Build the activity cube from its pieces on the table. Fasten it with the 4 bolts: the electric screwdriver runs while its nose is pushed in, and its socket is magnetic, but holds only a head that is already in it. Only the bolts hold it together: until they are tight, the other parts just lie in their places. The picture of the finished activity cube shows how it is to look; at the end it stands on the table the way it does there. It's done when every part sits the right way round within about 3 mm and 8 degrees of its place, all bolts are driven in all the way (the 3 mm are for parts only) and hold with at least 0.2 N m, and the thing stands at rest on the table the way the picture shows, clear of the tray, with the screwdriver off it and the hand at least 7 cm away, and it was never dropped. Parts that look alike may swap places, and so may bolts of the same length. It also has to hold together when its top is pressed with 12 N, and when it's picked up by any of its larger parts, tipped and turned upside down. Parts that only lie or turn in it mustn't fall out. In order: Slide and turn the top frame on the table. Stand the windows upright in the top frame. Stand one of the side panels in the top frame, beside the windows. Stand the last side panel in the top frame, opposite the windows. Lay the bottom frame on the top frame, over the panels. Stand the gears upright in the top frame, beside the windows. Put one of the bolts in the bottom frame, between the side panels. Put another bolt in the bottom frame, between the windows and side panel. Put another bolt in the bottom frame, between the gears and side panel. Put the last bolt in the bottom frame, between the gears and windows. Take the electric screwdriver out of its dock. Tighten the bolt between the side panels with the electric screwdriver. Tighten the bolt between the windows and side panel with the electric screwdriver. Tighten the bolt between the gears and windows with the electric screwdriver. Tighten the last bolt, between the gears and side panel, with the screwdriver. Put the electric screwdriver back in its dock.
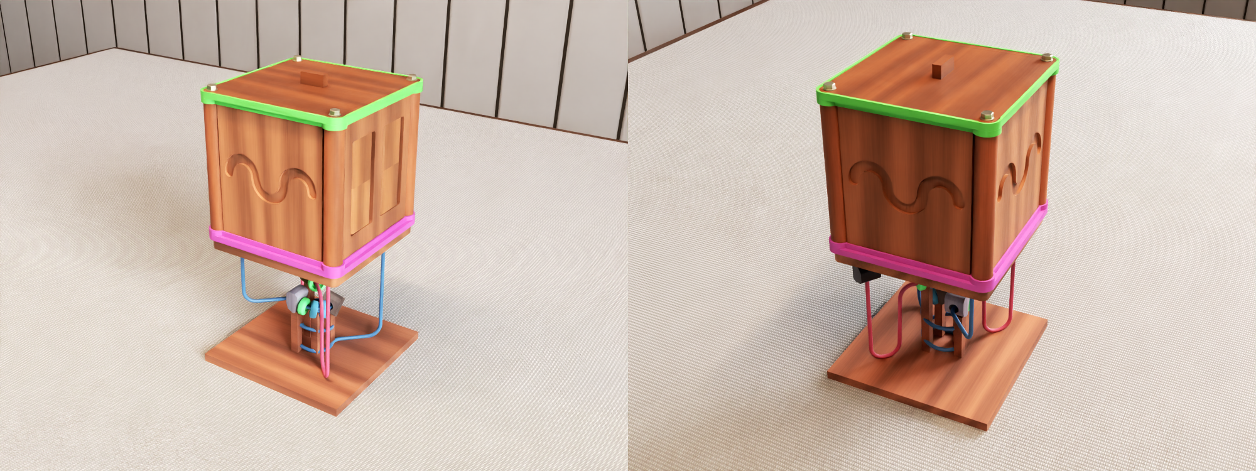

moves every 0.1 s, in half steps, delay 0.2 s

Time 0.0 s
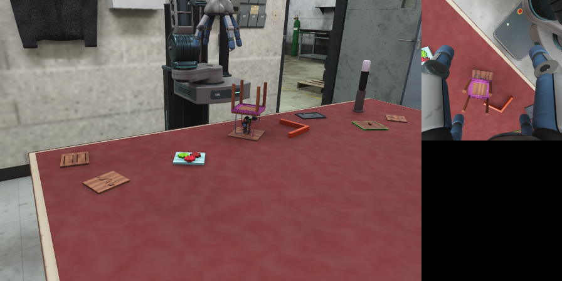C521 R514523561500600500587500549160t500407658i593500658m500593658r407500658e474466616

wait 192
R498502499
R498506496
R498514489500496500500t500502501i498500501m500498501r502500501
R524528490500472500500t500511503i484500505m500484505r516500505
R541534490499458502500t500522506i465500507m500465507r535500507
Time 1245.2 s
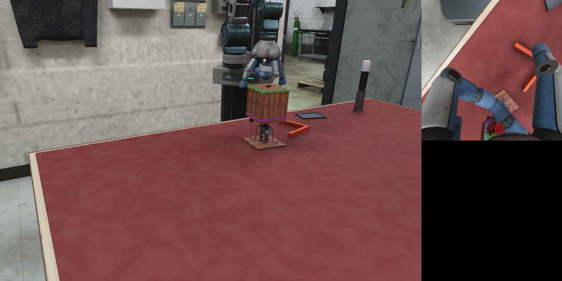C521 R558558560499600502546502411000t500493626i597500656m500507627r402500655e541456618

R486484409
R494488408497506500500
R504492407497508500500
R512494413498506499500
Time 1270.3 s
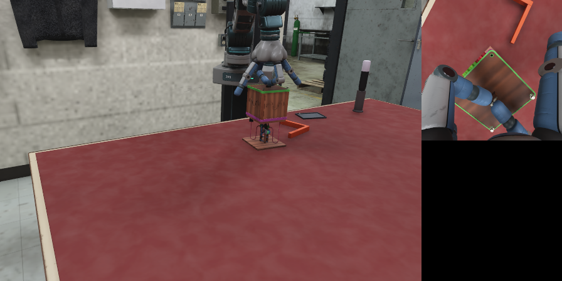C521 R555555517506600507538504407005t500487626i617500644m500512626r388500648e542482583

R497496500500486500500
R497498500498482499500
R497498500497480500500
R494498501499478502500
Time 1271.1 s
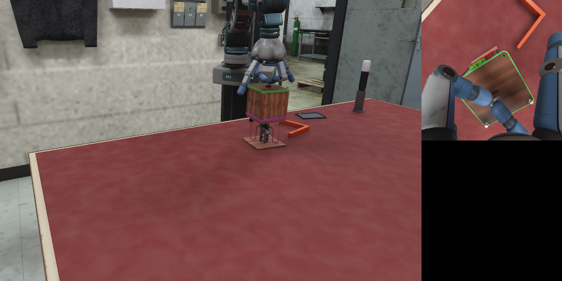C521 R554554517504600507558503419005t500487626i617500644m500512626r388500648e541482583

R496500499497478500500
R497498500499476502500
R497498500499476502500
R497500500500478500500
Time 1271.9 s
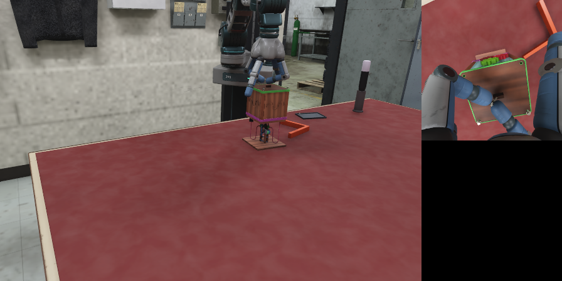C521 R552554517501600506582503443005t500487626i617500644m500512626r388500648e540483584

R496500499500478500500
R496500499500478500500
R496500499500478503500
R497500500500478503500
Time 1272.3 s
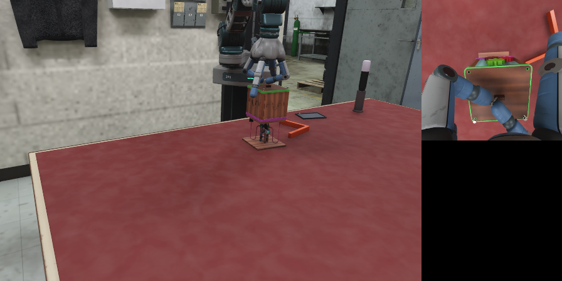C521 R551554517499600506591503458005t500487626i617500644m500512626r388500648e540483584

R499500502500478500500
R496500502500476500500
R496500502498478499500
R499500502498478499500
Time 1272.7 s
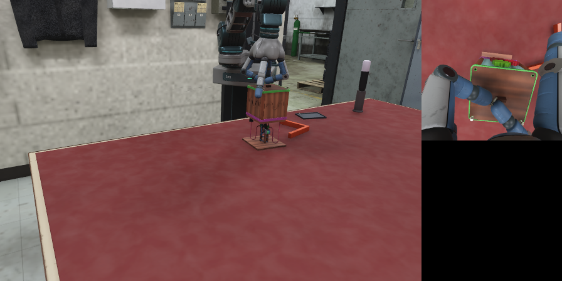C521 R551554517498600506596504474005t500487626i617500644m500512626r388500648e541484584

R496500502498478499500
R496500502498478499500
R497500500497478498500
R497500500497478498500
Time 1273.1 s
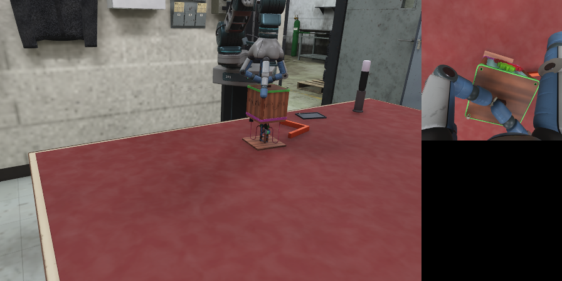C521 R550554517497600504599503490005t500487626i617500644m500512626r388500648e540483585

R496500502497478498500
R498500503497478498500
R496500502498478499500
R496500502498478499500
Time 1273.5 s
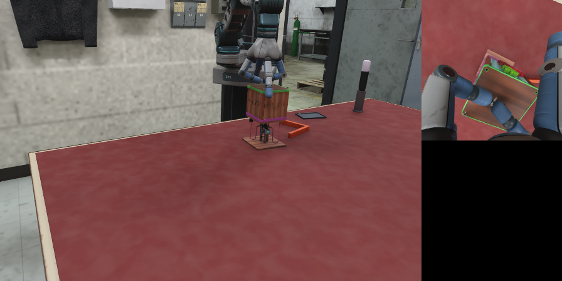C521 R549554517498600502600502507005t500487626i617500644m500512626r388500648e538481587

R499500502497478498500
R498500503497478498500
R495500504497478498500
R497500500496478499500
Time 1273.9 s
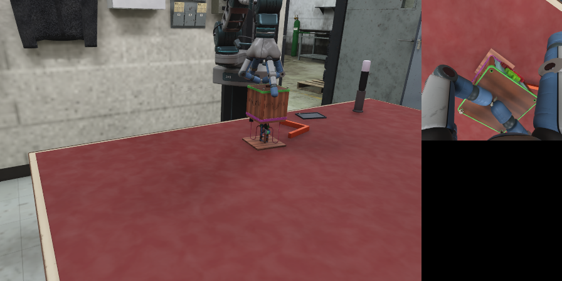C521 R549554518499600500597501524005t500487626i617500644m500512626r388500648e536480588

R496500502497478500500
R496500502498478499500
R497500500497478498500
R496500502496478499500
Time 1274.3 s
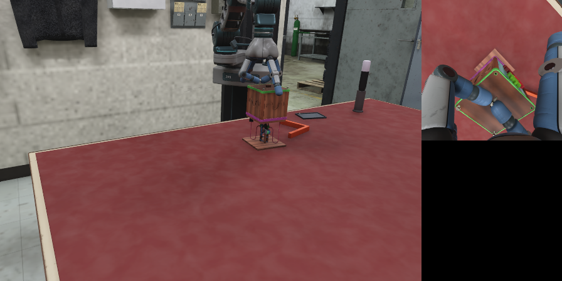C521 R548555518500600497592501540005t500487626i617500644m500512626r388500648e534478590

R498500503496478499500
R499500502496478499500
R496502502497478500500
R496500502497478500500
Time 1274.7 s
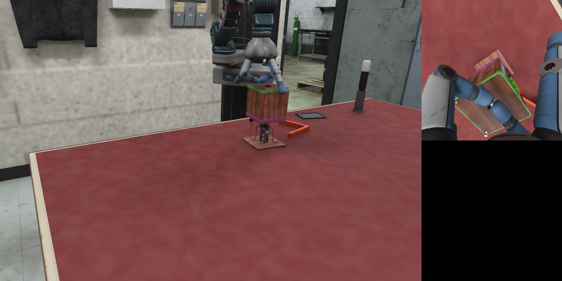C521 R547555518501600495584502555005t500487626i617500644m500512626r388500648e533477592

R499498502497480498500
R499500502495484497500
R496500502493488495500
R497498500492490494500
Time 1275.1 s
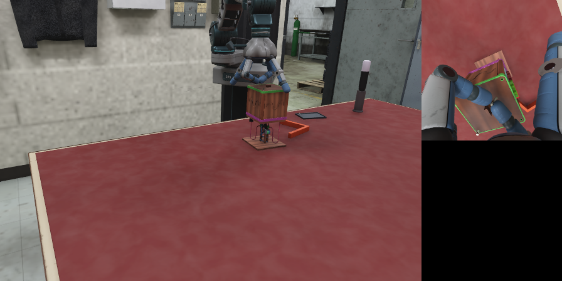C521 R547555519503600493574503567005t500487626i617500644m500512626r388500648e531476593

R500498500493494493500
R500498500494498491500
R500500500492500490500
R500498500491500489500
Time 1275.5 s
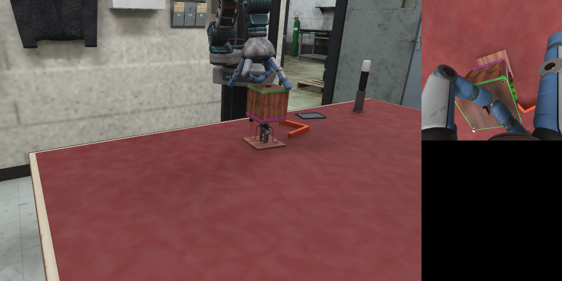C521 R547555519506599488569504572005t500487626i617500644m500512626r388500648e528475596

R500498500492500490500
R498498499492500490500
R500498500492500490500
R500498500491500489500
